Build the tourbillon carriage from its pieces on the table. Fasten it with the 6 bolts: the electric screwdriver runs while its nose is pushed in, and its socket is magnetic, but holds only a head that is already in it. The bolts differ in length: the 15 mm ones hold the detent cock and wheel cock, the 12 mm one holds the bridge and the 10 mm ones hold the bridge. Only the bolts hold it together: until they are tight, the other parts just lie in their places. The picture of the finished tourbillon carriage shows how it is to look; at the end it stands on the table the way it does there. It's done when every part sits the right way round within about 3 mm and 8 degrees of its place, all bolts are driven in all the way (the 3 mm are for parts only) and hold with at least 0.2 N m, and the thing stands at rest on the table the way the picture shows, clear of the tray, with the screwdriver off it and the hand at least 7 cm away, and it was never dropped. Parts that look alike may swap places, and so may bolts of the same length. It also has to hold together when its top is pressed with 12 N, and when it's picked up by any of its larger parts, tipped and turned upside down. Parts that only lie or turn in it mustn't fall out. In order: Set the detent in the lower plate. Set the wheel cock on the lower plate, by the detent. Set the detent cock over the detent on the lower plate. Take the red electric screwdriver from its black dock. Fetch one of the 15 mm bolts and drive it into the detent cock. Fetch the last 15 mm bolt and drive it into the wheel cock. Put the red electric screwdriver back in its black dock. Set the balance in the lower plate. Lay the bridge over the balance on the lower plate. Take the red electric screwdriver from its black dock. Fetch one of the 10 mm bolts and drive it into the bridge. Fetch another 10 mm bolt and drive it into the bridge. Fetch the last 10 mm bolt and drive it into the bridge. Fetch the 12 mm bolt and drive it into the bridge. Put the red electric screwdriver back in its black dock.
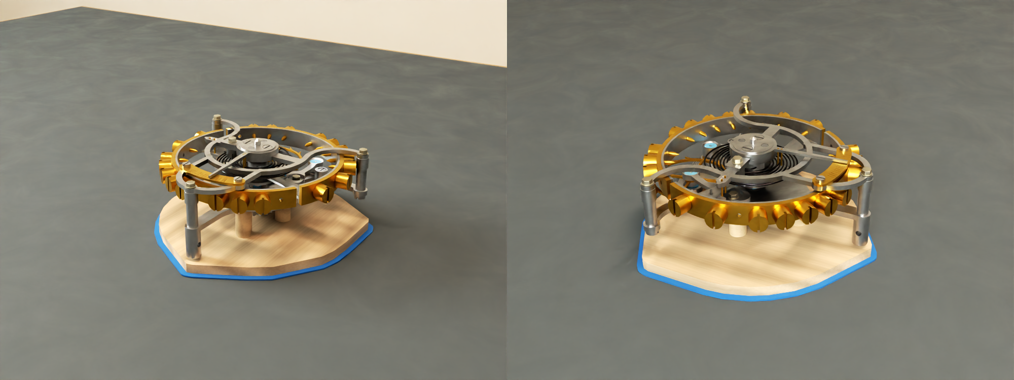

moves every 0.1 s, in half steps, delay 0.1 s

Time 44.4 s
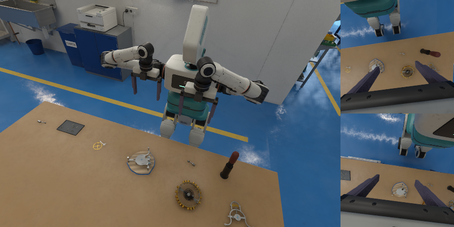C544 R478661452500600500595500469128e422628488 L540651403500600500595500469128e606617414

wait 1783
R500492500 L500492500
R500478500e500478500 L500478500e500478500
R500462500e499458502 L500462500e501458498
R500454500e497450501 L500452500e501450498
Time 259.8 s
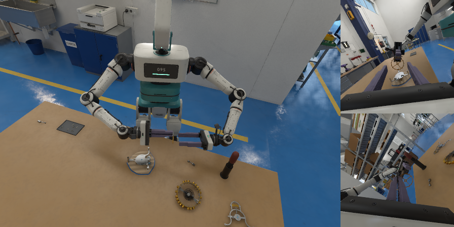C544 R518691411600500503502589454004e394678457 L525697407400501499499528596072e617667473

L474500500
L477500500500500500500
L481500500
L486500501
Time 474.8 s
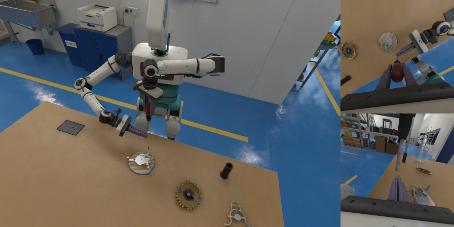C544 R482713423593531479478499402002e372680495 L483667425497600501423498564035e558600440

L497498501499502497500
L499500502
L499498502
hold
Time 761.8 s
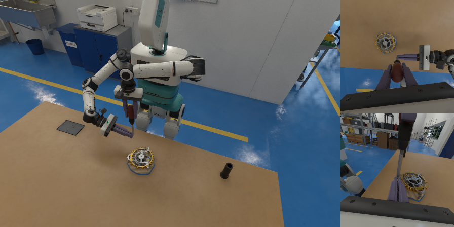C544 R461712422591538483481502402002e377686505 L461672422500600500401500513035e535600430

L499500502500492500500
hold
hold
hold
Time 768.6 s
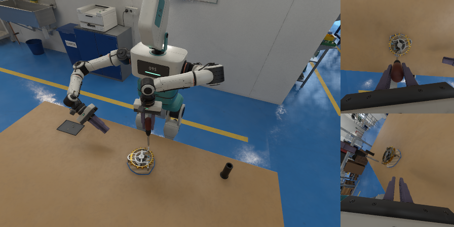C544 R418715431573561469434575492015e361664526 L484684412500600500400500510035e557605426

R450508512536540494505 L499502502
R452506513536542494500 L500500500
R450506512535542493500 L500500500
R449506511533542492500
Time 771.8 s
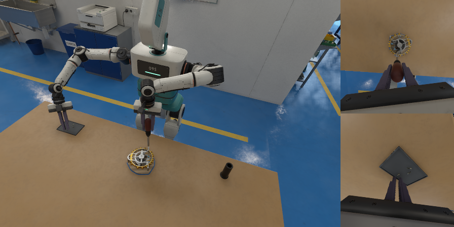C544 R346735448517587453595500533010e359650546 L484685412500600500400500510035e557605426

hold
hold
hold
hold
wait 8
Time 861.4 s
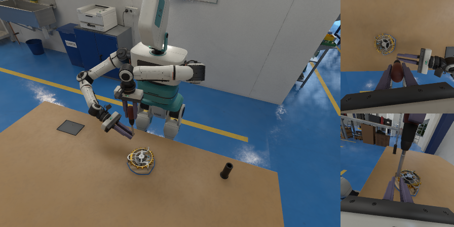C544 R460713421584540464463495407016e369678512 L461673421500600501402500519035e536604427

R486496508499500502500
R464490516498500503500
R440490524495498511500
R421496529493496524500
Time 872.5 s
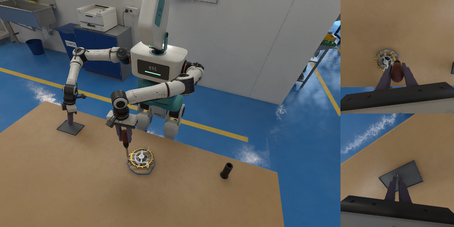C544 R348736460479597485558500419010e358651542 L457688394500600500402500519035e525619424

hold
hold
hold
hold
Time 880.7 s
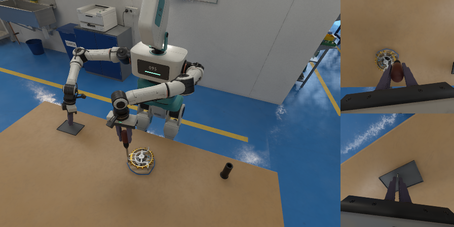C544 R348736460479597485558500419010e358651542 L457689394500600500402500518035e526619424

hold
hold
L500508500
L500510500
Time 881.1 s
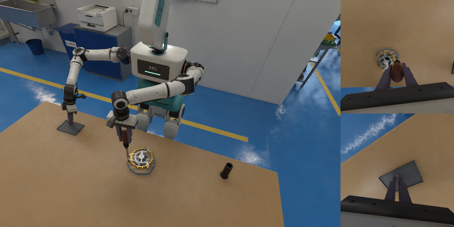C544 R348736460479597485558500419010e358651542 L457689394500600500402500519035e526619424

hold
R500504500500498500500
R498508499500496500500
R498512499500496500500
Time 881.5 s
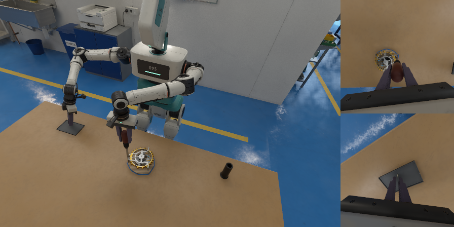C544 R347737460479597485559500419010e358651543 L457689394500600501402499519035e526619424

R501512498500496500500
R501510498 L500508500
R500508500
R500506500 L500508500
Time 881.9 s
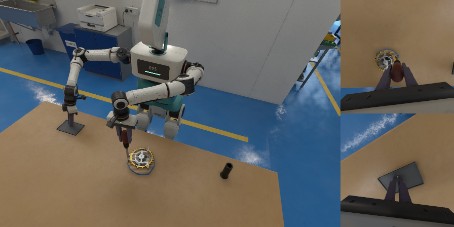C544 R348739460479597484561500420010e358651542 L457690394500600500402500519035e526619424

R498506499 L500510500
hold
R500504500
R500504500500500500497
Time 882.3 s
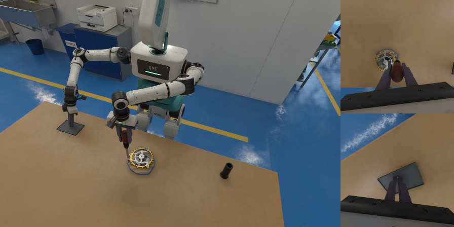C544 R348739460479597484561500420010e358652542 L457690394500600500402499519035e526619424

hold
R500504500500500500497 L500510500
hold
R500504500500500500497
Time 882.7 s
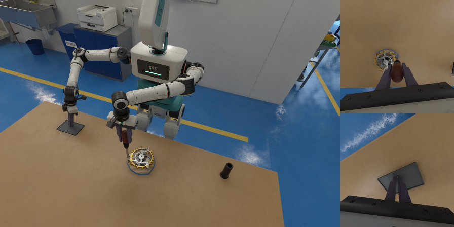C544 R348739460479596484561500420004e358651542 L457690394499600500402499519035e526619423

R500504500500500500497 L500510500
hold
L500510500
R500504500501500498504 L500510500
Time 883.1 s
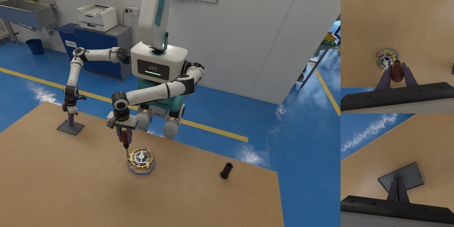C544 R348739460479596484561500420002e358651542 L457690394499600500402499519035e526619423

R498504499501500498504
hold
hold
L500512500
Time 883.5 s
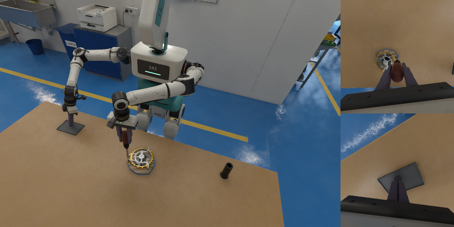C544 R348739460480597484561500420002e358651542 L457690394499600500402499519035e526619423

hold
hold
hold
hold
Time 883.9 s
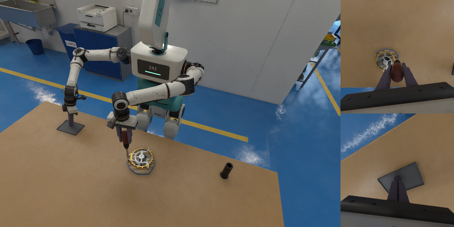C544 R348739460480597484561500420002e358651542 L457690394499600500402499518035e526620423

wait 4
R500500500 L500506500
R500488500 L500490500
R499474497 L500468500
R500460500 L501450503
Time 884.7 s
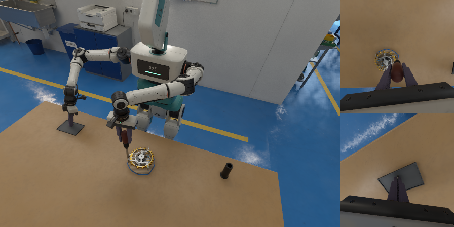C544 R348738460480597484561500420002e358651543 L457689394500600500402500519035e526619424

R500454500 L500434504
R500462500 L500442504
R500472500 L501458503
R500486500 L502478501
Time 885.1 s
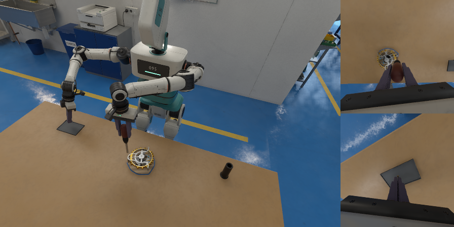C544 R348729460480597484561500420002e358648544 L457677395500600501402499519035e525613426

hold
hold
hold
R500500500
hold
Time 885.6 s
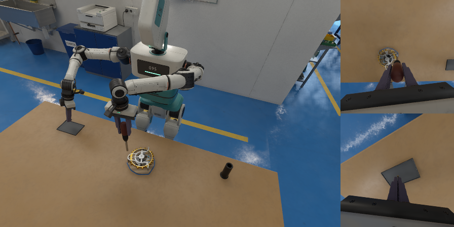C544 R348728460480597484561500420002e358648544 L457675395500600501402500519035e525613426

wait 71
R506486499498502499500 L500494500
R517470496498504496500 L500490500
R541466487493510489500 L501484503
R571470476487518480500 L501482506
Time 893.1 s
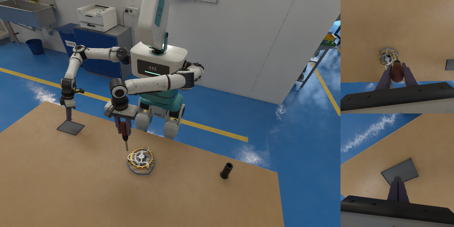C544 R350724459482597483558497419002e358647545 L457674395500600501402500519035e525612426

R589480470485524472500 L501480510
R598488466483528463500 L502478515
R602494464482530461500 L502478523
R605494463485530460500 L504482528
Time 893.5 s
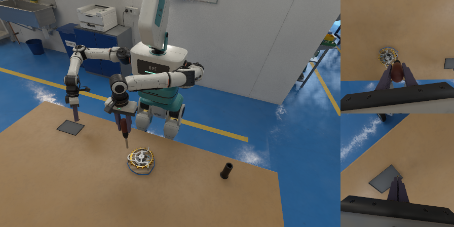C544 R370720452499596473538475411002e358648544 L457670398500600501402500519035e526610427

R605494463488528458500 L506484532
R603494462490528456500 L507484535
R603494462491528457500 L506486536
R602492464494528456500e499512483 L505488538
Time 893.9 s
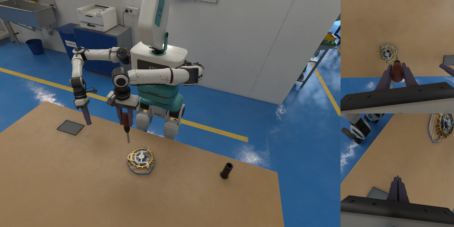C544 R393718444522590462507460409002e358651541 L459667405500600500402499519035e530606427

R602492464495526455500 L506490536
R601492466498524454500 L507490535
R603492467501524453500 L506492532500498500500
R600492467502522452500 L506494529
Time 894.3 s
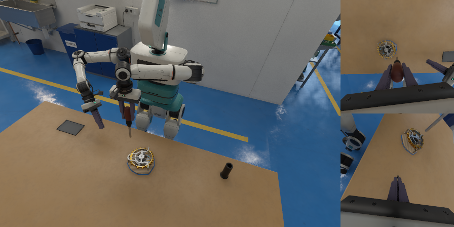C544 R413717437540580455479461411002e358655537 L460665412499600500402499519035e533604428

R600490467502520452500e505532468 L505496526
R600488467504518451500 L505496526
R597488468508516453500 L503496525
R593490471508514456500 L502496523
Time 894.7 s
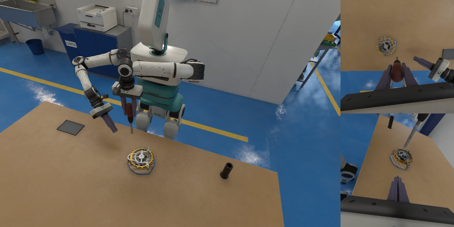C544 R439715429561560449450479416002e361665527 L461664419499600500402499518035e535603429

R582492473507510462500 L503502518
R570494477506508471500 L503504514
R555496482504506482500 L501506510
R543498487502502489500 L500508507
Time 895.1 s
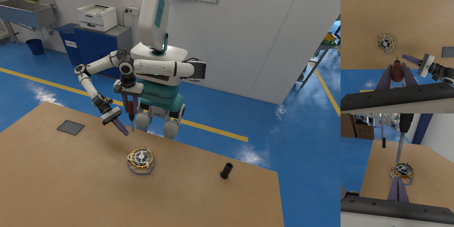C544 R456713423571546447441499419002e365674519 L461665422499600500402499518035e536603429

R526498492 L501510503
R508500498501500498500 L500506500
L500504500
L500502500
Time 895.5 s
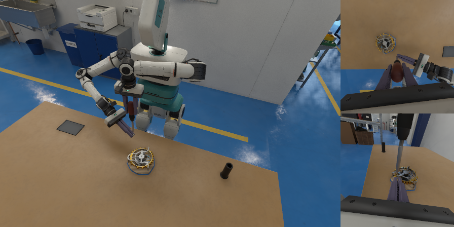C544 R461713422573543447440501420002e366675517 L461667423500600500402500518035e536603428

hold
L500500500
hold
hold
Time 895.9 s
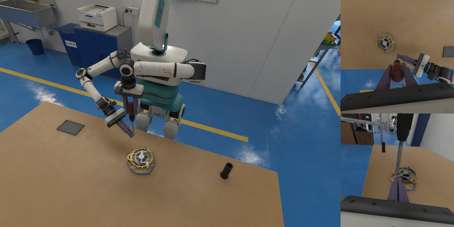C544 R460713422573543447440501420002e366675517 L461668423500600500402499518035e536603428

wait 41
L500500500
L499504497
L499510494
L499512494500498500500
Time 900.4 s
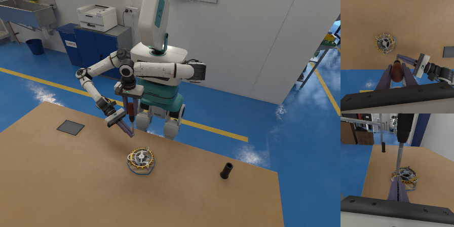C544 R460713422573543447440501420002e366675517 L461669422500600500402499518035e536604428

L499512494
R500498500 L499510497
L500508500500498500500
L501504498
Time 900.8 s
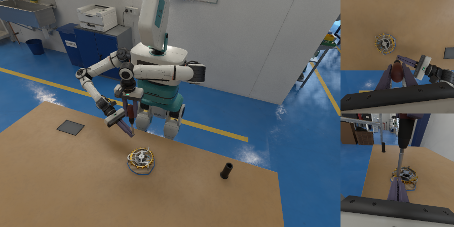C544 R460713422573543447440501420002e366675517 L461672422500600500401500516035e536605427

L503502499
L502502501
L501500503
L498500503
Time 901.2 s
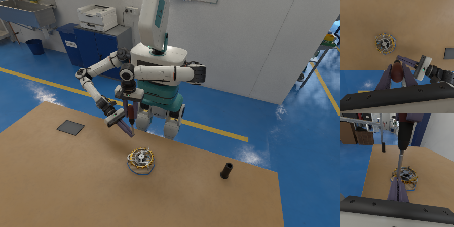C544 R460713422573544447441501420002e366675517 L461673422499600500401499516035e537606427

L497498501501496498500
R500500500 L498498499501494498500
L501500498500494500500
L503500499500500500500
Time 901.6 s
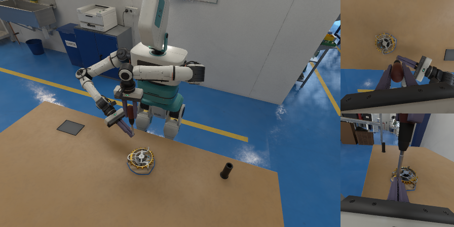C544 R460713422573544447440501420002e366675517 L461673422500600500401500513035e536605427

L503498499500508500500
L502500501500512500500
L501500503500510500500
L499500502498502499500
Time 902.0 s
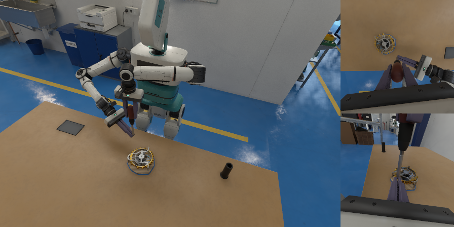C544 R460713422573544447440501420001e366675517 L461673422499600501402499519035e536606427

L500500500500494500500
L501500498500494500500
hold
R500498500498500499500 L500500500
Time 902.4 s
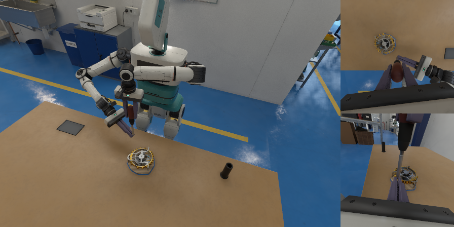C544 R460713422573544447440501420002e366675517 L461673422499600500401499516035e536606427

hold
hold
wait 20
R500498500500500500514
R502498501500500500510
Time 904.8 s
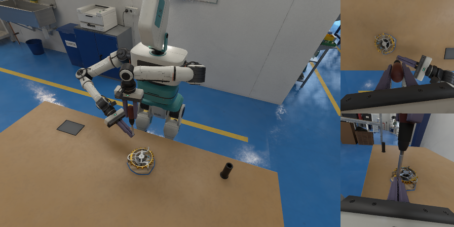C544 R460713421573544447440501420002e366675517 L461673422499600500401499516035e536606427

hold
hold
hold
R489498507
